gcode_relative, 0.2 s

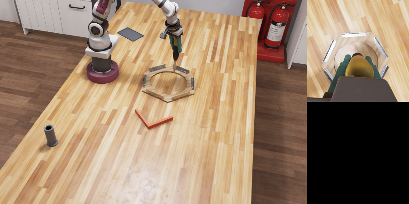R 382 60 195, 13 24 -96, 88 -47 0, 31. Camera 603 -1361 1107, -17 73 -66, 97 25 2

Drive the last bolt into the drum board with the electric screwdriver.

G91 G1 X18.9 Y35.3 Z-5.0 A0.2 B0.1 C5.9 S0.0
